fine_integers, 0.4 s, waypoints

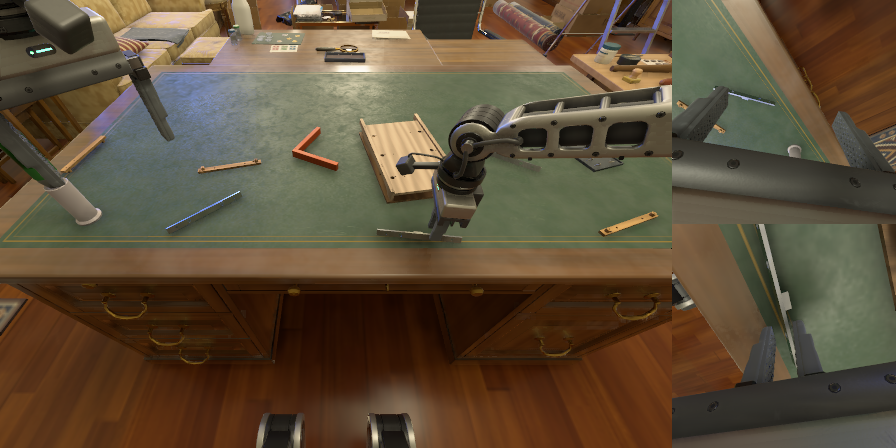R 458 -193 34, 0 0 -100, 99 -12 0, 20. L 388 257 266, 0 -1 -100, -71 71 0, 110. Base. Head 0 50. Camera 117 0 456, 64 0 -77, 0 -100 0
45839,-19283,3437,-23514,-20769,-14,1972,38823,25720,26608,12003,-28973,56,11000,0,0,0,11,8718

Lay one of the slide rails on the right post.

45891,-19406,1476,-23466,-20901,-120,1972,38818,25700,26633,12004,-28974,57,11000,0,0,0,11,8698
